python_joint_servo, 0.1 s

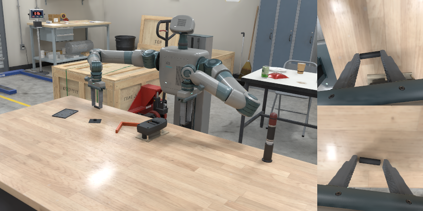R joints 73 81 -77 132 -95 89 58, 409 -422 22, 0 0 -100, -13 -99 0, 64. L joints 67 53 -49 127 -89 116 -20, 475 298 111, 1 1 -100, 100 2 1, 51. Torso joints 556. Camera 1917 1129 730, -78 -54 -31, -58 81 3
right.servo_j([1.282, 1.417, -1.349, 2.296, -1.650, 1.553, 1.004])
right.gripper.move(0.064)
left.servo_j([1.164, 0.926, -0.848, 2.214, -1.545, 2.032, -0.347])
left.gripper.move(0.051)
torso.move(0.556)

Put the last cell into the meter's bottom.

left.servo_j([1.202, 0.873, -0.883, 2.203, -1.540, 2.035, -0.510])
left.gripper.move(0.044)
